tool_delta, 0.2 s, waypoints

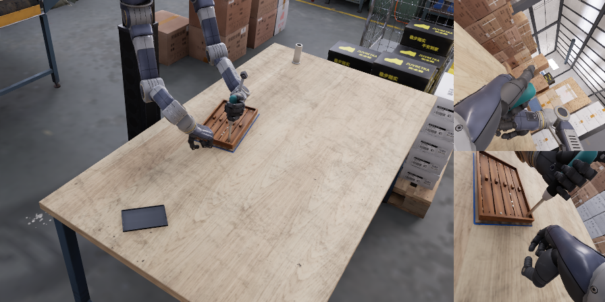R -28 1053 1329, 0 100 0, 88 0 47, 4, tips 18 33 106, 18 61 108, 6 44 75, -10 40 66, -21 39 60. L 46 896 1400, -75 -25 -62, -65 4 76, 0, tips 64 -97 78, 21 -39 83, 5 -31 73, -11 -28 66, -29 -47 76. Base. Camera 1115, 4 62 78, 100 -7 0

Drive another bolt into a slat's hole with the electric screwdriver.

R500500500500500500501t500500500i500499500m500500500r500500500l500500501 L496501499500500500500t500501502i501499495m501497495r500499496l500500499 B500500500
